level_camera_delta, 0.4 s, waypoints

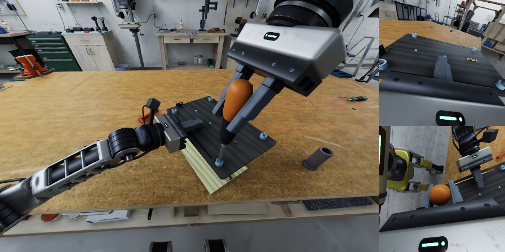R 62 124 160, -46 87 -18, -36 0 93, 34. L 27 258 297, 85 14 51, 51 0 -86, 0. Base. Head -2 42. Camera 444, 0 67 74, 100 0 0

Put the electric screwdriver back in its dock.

R500473500500500500491 L500502500499500501501 E500500
